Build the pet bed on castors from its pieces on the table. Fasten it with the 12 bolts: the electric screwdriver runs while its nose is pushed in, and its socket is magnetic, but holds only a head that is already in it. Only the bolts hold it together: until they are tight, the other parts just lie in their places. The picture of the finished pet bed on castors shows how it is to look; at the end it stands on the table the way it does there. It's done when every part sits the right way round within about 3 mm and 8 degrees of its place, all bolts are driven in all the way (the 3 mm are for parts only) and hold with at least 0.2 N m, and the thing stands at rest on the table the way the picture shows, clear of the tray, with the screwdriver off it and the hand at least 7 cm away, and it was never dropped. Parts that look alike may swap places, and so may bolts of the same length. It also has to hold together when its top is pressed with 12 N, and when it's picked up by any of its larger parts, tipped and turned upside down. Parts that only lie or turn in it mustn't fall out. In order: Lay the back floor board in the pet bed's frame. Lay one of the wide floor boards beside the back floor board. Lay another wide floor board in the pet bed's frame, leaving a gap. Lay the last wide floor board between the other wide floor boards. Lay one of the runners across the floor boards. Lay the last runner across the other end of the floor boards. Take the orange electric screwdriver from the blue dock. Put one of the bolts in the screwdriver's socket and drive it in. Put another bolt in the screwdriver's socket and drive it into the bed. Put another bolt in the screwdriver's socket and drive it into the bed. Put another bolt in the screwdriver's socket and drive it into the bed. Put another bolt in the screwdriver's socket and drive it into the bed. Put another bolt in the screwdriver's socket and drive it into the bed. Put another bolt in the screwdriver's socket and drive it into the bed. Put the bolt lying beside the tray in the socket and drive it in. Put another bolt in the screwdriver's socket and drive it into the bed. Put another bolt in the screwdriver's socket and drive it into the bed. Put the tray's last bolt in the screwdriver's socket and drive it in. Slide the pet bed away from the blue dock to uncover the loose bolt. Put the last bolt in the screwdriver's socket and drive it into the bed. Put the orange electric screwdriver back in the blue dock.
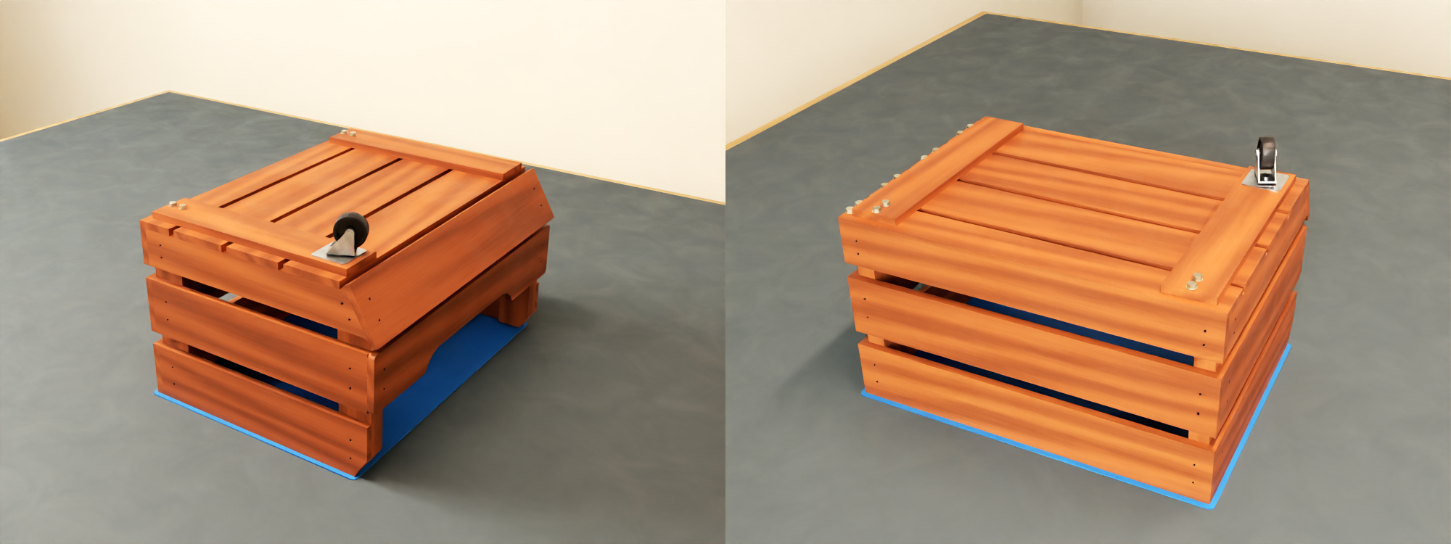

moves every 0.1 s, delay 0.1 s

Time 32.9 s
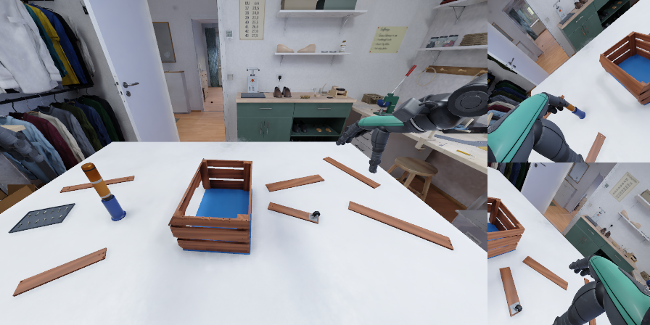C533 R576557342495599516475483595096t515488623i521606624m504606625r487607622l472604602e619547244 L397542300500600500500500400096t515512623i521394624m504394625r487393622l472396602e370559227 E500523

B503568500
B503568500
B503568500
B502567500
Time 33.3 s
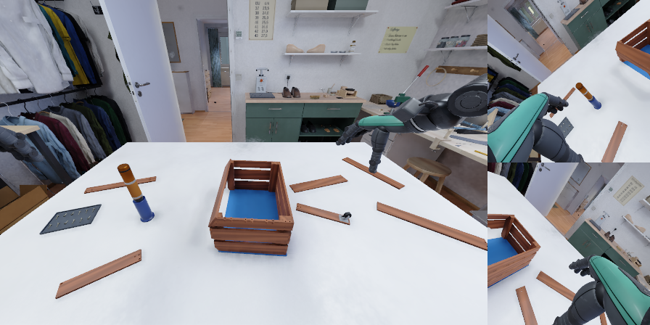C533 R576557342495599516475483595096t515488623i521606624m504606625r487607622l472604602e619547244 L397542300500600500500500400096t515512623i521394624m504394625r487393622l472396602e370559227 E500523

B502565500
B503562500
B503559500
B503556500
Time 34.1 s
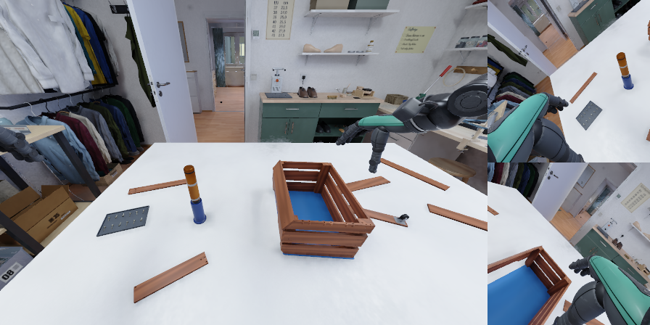C533 R576557342495599516475483595096t515488623i521606624m504606625r487607622l472604602e621547244 L397542300500600500500500400096t515512623i521394624m504394625r487393622l472396602e372559227 E500523

B501531500
B501525500
B501519500
B501512500
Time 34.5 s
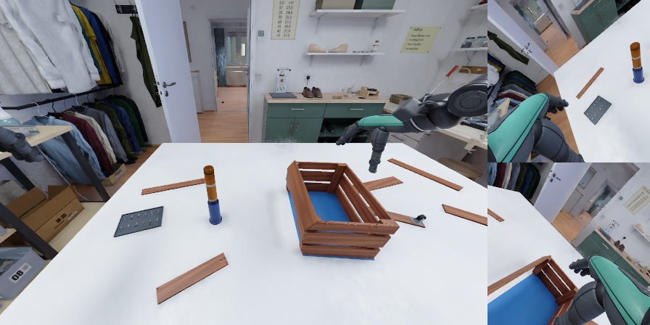C533 R576557342495599516475484595096t515488623i521606624m504606625r487607622l472604602e622547244 L397542299500600500500500400096t515512623i521394624m504394625r487393622l472396602e373559227 E500523

B500506500
hold
hold
hold
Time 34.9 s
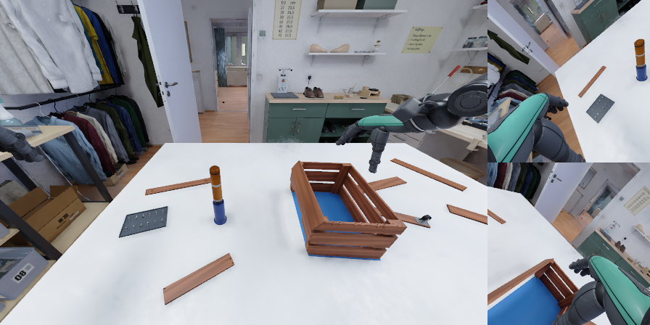C533 R576557342495599516475483595096t515488623i521606624m504606625r487607622l472604602e623547244 L397542299500600500500500400096t515512623i521394624m504394625r487393622l472396602e373559227 E500523

hold
hold
hold
hold
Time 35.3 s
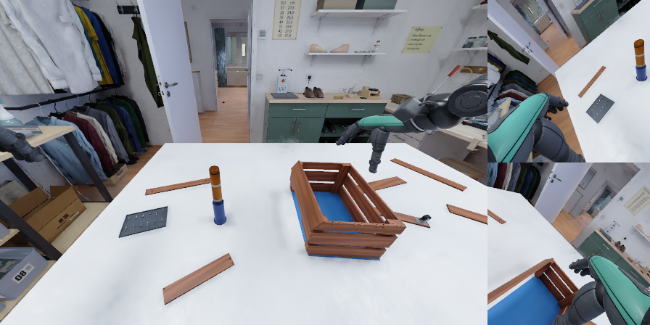C533 R576557342495599516475483595096t515488623i521606624m504606625r487607622l472604602e623547243 L397542299500600500500500400096t515512623i521394624m504394625r487393622l472396602e374559227 E500523

hold
hold
hold
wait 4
Li499500500m500513500r500505501
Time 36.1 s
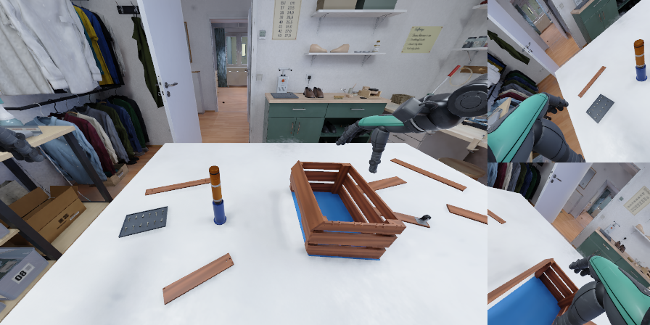C533 R576557342495599516475483595096t515488623i521606624m504606625r487607622l472604602e623547244 L397542300500600500500500400096t515512623i521394624m504394625r487393622l472396602e373559227 E500523

Li496500500m500539491r500528499l501515506
Li495500500m501557468r501560478l505546502
Li495500500m502547453r502559452l507563478
Lm502524459r504535447l506548454
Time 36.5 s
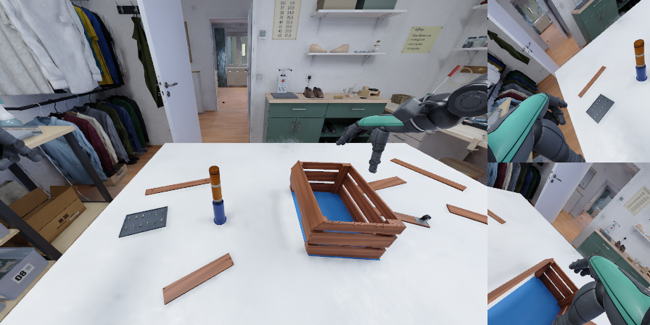C533 R576557342495599516475483595096t515488623i521606624m504606625r487607622l472604602e623547244 L397542299500600500500500400074t515512623i516395624m505451596r488451601l475441604e373559227 E500523

Ll503520458
Ll501502479
Lr500500498l500499493
Lr500500499l500499497
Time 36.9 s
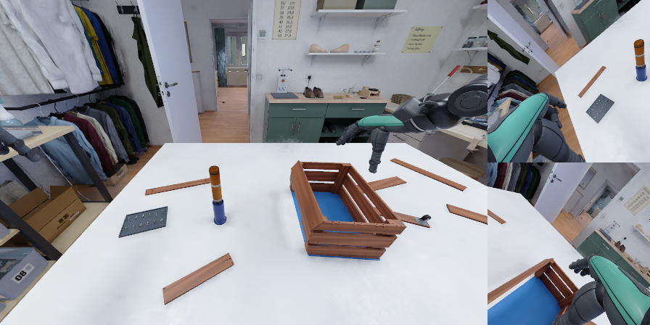C533 R576557342495599516475483595096t515488623i521606624m504606625r487607622l472604602e623547244 L397542300500600500500500400072t515512623i515395624m506457574r490460567l478462562e373559227 E500523

Ll500499497
hold
hold
Ll501500500
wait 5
L499500503501499500500t500495502i500511502
L498501509504498500500t500489502i500516500
L495503520508496499500t500489501i500516497
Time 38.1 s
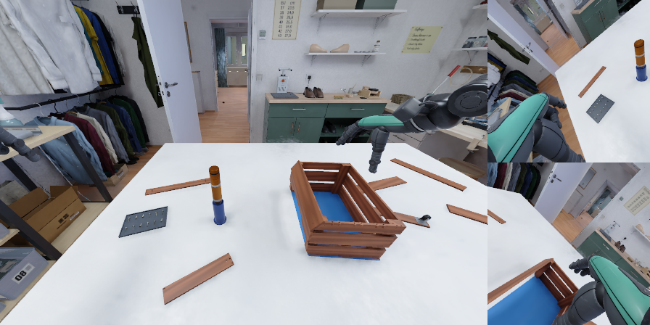C533 R576557342495599516475483595096t515488623i521606624m504606625r487607622l472604602e623547244 L397542301500600501501501400066t515510624i515401625m506457574r490460566l479461560e373559227 E500523

L491506531513493499500t500489500i500512490
L489508539517491499500t500491496i501511484
L488509543519490499500t500490490i500504492
L488509545519490499500t500488483i500503493
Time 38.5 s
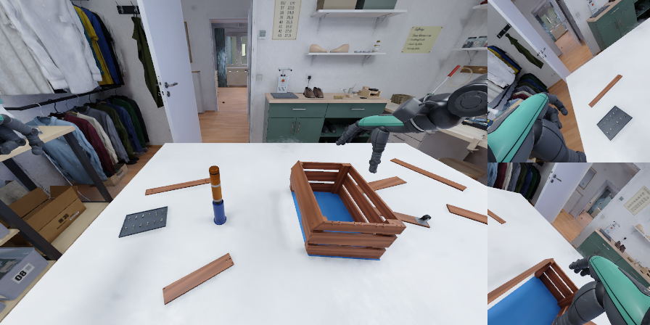C533 R576557342495599516475483595096t515488623i521606624m504606625r487607622l472604602e623547244 L393545315501598520511520403041t515495623i516420612m506457574r490460566l479461560e376565228 E500523

L488509545519490500500t501489491i500502498
L489510545519490499500t500492502i502511494m500500498r500500498l500500498
L491512544518490498500t501486503i503516493m500500497r500500497l500500497
L494518541514490497500t500488500i502513495m500500497r500500497l501500497
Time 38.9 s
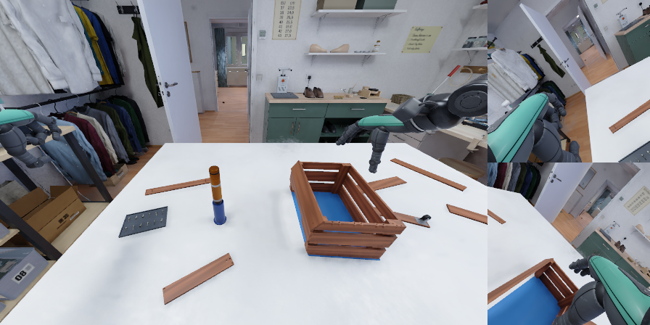C533 R576557342495599516475483595096t515488623i521606624m504606625r487607622l472604602e623547244 L388548334498590544525543413026t516482615i517427607m506457573r490460565l479461559e378571229 E500523

L498526536510490495500t500492494i501504499m500500497r500500497l501499497
L502533533505491492500t500508493i498488504m500500502r500500502l500500502
L505537531502492491500t500511495m500500502r500500502l500500502
L507539529501492491500t500509497i499491502m500500503r500499503l500501503
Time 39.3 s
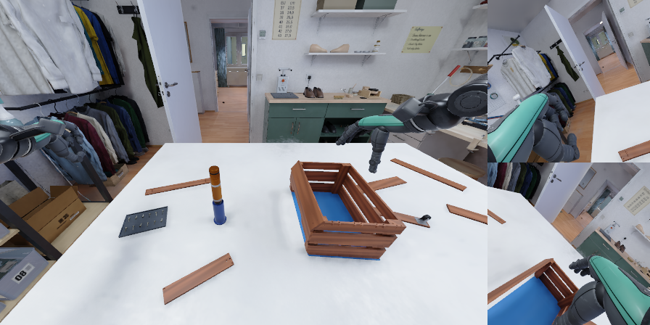C533 R576557342495599516475483595096t515488623i521606624m504606625r487607622l472604602e623547244 L388560350499585553540549423019t516477609i517429606m506457572r490460564l479461557e382577235 E500523

L508540528501491490500t500503498r500500502
L509540527500491490500t500500499l500500501
L511538526499491491500i500501500
L517535524496490492500
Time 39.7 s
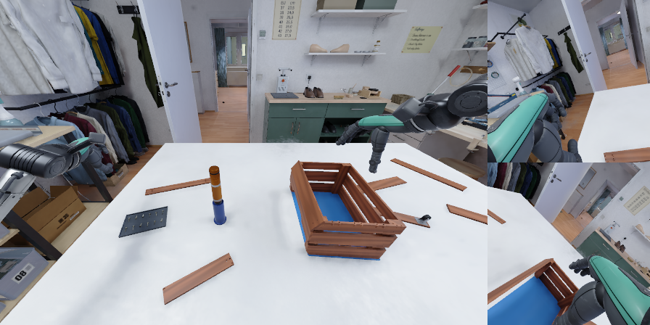C533 R576557342495599516475483595096t515488623i521606624m504606625r487607622l472604602e623547244 L391576361504585553555542428027t516482607i517424607m506457574r490460566l479461559e391585243 E500523

L526532521493488492500
L533529518490487493500t500498500i500501500
L538527515488486494500t500499500
L540525513487486494500i500501500
